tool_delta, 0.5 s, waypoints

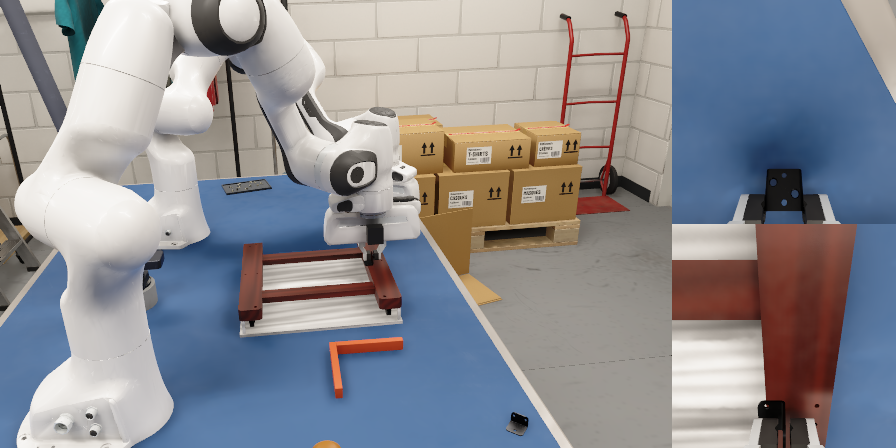R 60 540 1142, 0 100 -1, 99 0 11, 7. L 109 592 1507, 0 100 0, 86 0 -52, 23. Camera 618, -1 38 93, 100 3 0

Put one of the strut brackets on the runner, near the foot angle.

R500500490500500500501 L495502488499499499496
